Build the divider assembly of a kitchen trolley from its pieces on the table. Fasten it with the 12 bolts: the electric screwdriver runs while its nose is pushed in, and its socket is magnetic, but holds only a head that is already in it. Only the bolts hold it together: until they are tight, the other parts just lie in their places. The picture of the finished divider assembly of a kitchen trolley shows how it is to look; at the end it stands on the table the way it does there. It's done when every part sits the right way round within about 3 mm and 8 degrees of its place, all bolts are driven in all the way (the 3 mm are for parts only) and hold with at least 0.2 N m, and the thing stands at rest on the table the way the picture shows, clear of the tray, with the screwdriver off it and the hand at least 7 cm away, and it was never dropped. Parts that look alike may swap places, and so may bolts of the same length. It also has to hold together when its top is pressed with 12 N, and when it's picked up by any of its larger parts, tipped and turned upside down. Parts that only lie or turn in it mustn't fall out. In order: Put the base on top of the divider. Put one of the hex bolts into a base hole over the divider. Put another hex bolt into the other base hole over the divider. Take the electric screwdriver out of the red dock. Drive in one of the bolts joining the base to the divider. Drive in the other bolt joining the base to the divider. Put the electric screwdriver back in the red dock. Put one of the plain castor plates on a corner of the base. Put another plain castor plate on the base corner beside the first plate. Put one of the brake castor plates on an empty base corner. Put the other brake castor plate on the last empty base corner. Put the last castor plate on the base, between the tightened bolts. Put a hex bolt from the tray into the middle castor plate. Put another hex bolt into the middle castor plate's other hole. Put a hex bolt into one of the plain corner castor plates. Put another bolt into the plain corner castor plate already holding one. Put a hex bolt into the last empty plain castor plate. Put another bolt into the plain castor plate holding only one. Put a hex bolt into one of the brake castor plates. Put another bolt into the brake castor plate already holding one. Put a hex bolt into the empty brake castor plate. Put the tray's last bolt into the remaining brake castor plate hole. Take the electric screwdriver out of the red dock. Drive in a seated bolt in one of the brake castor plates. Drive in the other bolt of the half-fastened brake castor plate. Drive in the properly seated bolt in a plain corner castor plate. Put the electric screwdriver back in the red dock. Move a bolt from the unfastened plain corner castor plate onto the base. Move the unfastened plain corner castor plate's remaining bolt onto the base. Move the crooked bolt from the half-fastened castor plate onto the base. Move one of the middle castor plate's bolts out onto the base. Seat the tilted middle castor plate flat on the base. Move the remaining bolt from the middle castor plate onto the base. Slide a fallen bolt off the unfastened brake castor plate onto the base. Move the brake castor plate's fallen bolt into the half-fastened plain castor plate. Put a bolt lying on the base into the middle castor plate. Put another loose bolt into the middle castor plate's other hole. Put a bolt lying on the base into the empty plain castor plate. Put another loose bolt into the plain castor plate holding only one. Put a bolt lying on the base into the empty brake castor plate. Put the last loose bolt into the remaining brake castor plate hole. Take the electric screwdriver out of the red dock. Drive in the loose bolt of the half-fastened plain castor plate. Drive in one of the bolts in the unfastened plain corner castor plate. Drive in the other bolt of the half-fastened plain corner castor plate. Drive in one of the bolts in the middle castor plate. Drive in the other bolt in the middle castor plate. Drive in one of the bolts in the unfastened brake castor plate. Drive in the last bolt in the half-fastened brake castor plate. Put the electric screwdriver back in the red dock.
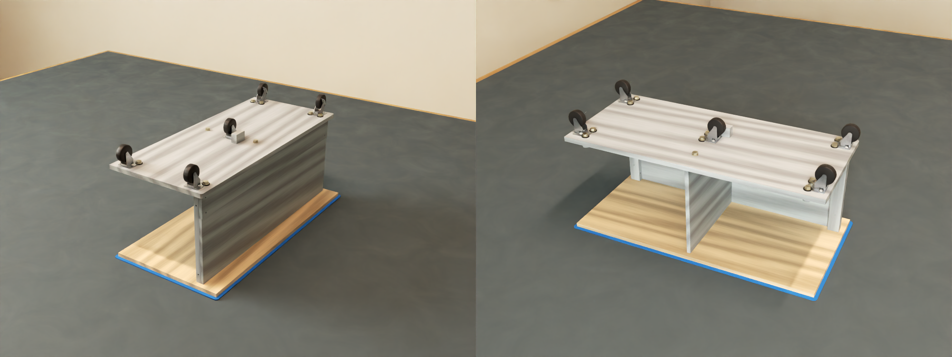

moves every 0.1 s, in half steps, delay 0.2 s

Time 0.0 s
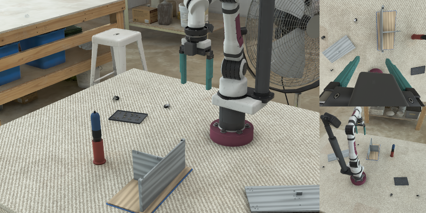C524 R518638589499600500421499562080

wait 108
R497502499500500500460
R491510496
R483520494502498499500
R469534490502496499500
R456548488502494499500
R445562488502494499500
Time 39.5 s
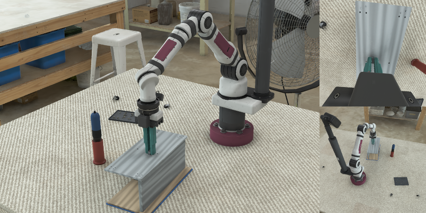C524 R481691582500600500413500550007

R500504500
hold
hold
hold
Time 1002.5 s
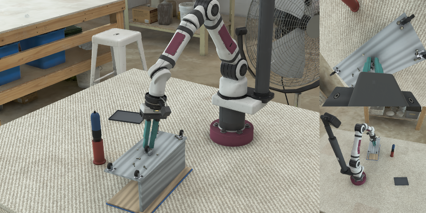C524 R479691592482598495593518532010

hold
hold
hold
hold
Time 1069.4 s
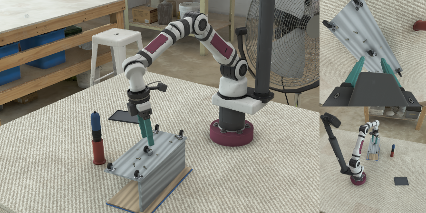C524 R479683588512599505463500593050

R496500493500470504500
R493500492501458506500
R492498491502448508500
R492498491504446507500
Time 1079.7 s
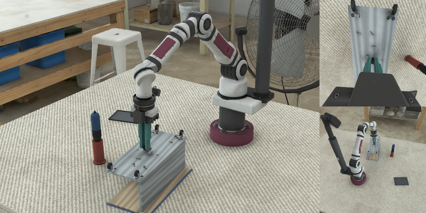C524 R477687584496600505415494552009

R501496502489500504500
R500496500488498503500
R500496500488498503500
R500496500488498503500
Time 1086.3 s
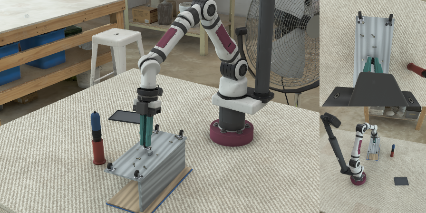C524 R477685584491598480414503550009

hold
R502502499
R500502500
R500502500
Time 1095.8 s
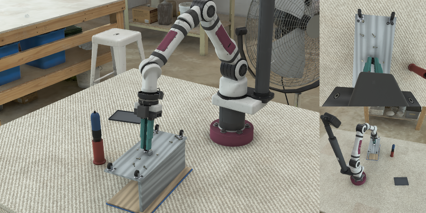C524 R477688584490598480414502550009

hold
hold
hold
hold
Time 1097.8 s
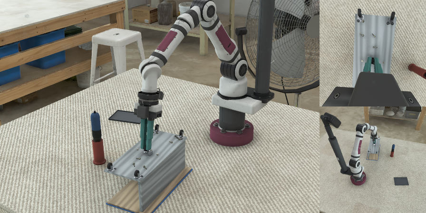C524 R477688584490598480414502550009

hold
R500502500
hold
hold
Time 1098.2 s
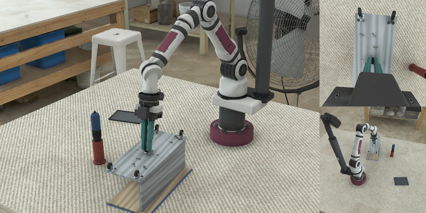C524 R478689584490598480414501550009

hold
hold
R500502500
hold
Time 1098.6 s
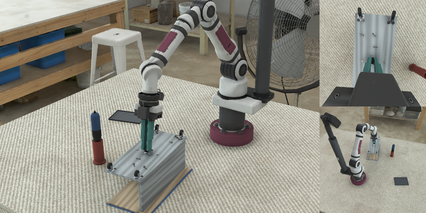C524 R478689584490598480414502550009

hold
hold
hold
hold
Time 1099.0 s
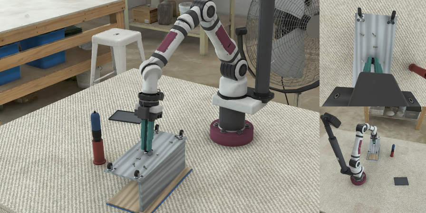C524 R478689584490598480414502550009

hold
hold
hold
hold
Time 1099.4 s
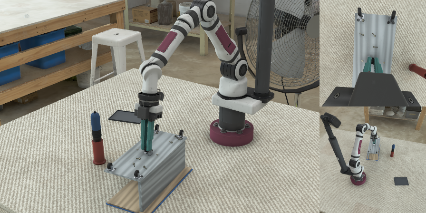C524 R478689584490598480414502550009

hold
hold
hold
hold
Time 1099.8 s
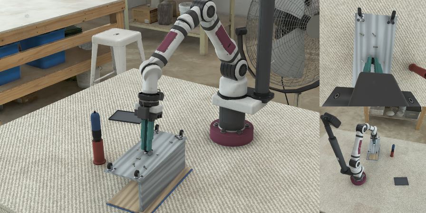C524 R478689584490598480414502550009

hold
hold
hold
hold
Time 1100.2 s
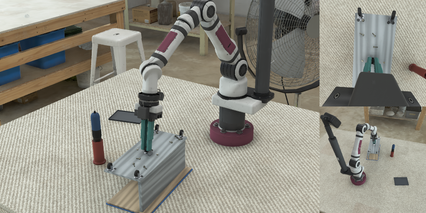C524 R478689584490598480414502550009

hold
hold
hold
hold
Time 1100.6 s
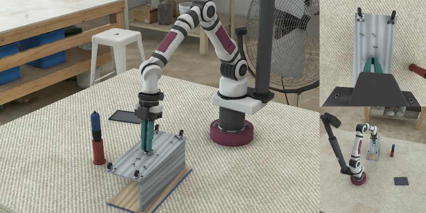C524 R478689584490598480414502550009

hold
hold
hold
hold
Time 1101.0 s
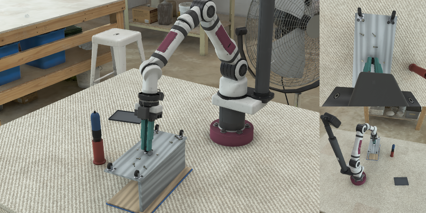C524 R478689584490598480414502550009

hold
hold
hold
hold
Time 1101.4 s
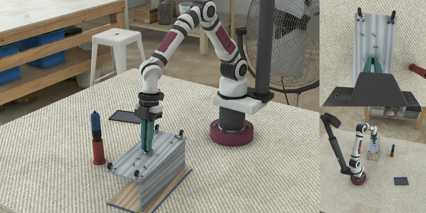C524 R478689584490598480414502550009

hold
R500502500500500500514
R500502500500500500507
hold
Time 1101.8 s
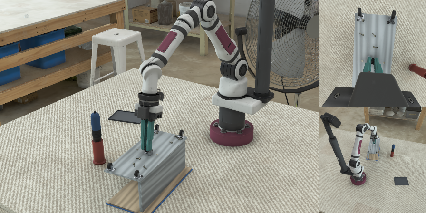C524 R478689584490598480414502550009

hold
hold
hold
R500498500
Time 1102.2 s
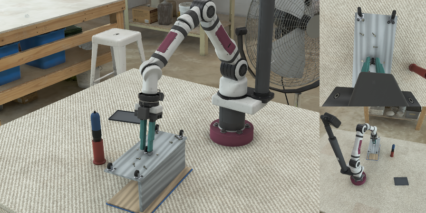C524 R478689584490598480414502550016

R500492500
R500486500500500500510
R500476500
R500468500
R500470500
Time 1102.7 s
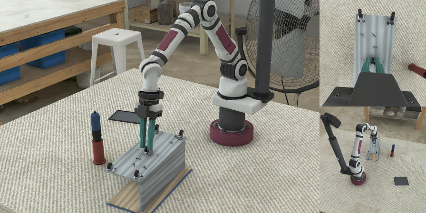C524 R478687584490598480414502550020

R500478500
R500488500
hold
hold
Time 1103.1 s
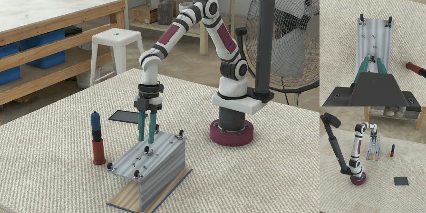C524 R478681584490598480414502550026

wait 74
R500500500500500500487
R500500500500504500500
R500500500501512497500
R501500502502524496500
R502502503503536494500
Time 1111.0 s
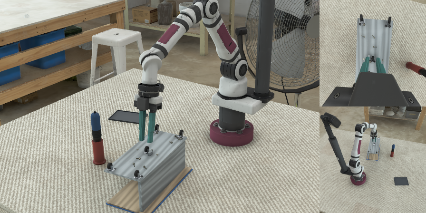C524 R478681584490598480415502552014

R502502503504548491500
R502502503506558490500
R500502504507564492500
R500502504506566494500
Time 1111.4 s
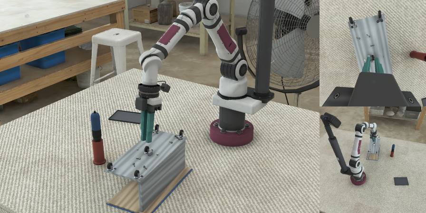C524 R478681585490599486434504575013

R500502504504566495500
R502500503504566495500
R504500502503568498500
R504500502503568498500
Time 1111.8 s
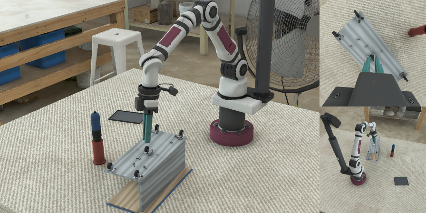C524 R478682586490599495477503597013

R502500503502566499500
R502500503502566499500
R505502504502568499500
R504502502503568501500
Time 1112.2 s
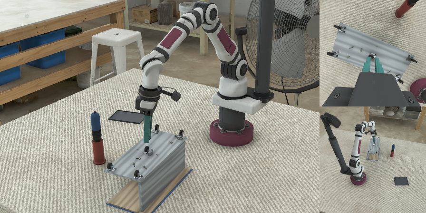C524 R479682587490600501526501597013

R504500502503566501500
R505500504503566501500
R505500504501568502500
R505500504502568503500
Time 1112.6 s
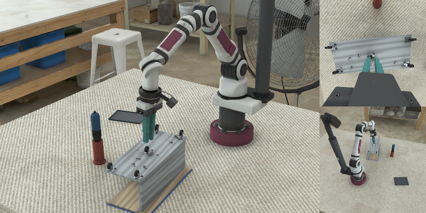C524 R480682588493599508569500572013

R505500504504566502500
R506500503504566502500
R506502503505566504500
R506500503505566504500
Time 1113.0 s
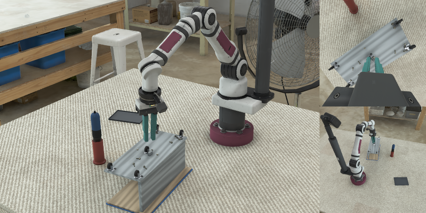C524 R481682589496599512595500531013

R506502503505566504500
R506502503506568506500
R508502502506568506500
R508502502506566506500
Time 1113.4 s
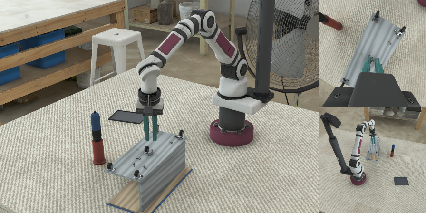C524 R483682589500599517598503482013

R508506502506560506500
R507510500506554503500
R507512500506542503500
R504514500504530502500
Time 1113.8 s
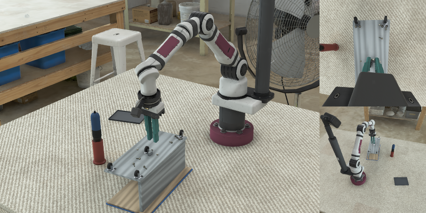C524 R485683590504598520579509440013

R503514501501516502500
R500512500
hold
R500502500500500500500
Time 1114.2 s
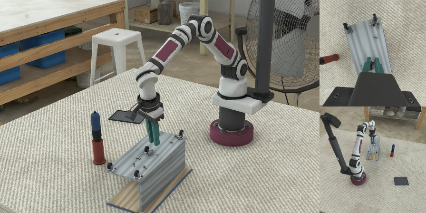C524 R486686590507598521566511426013

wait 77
R500502500
R500504500
R500506500
R500510500
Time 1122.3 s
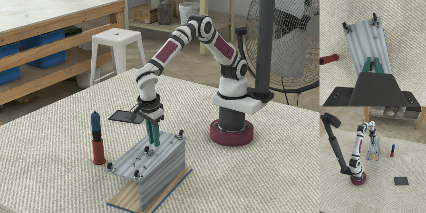C524 R486687590507598521566511426013

R499512498
R497510499
R496510498
R496508498
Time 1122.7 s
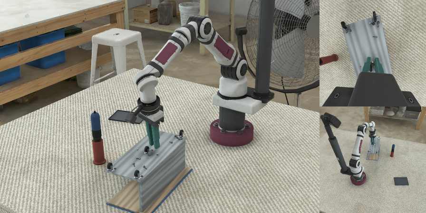C524 R486689589507598521566511426013

R496508498
R496508498
R497506499
R497504499
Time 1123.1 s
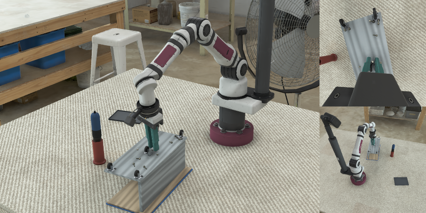C524 R485690589507597521566511426013

hold
hold
hold
hold
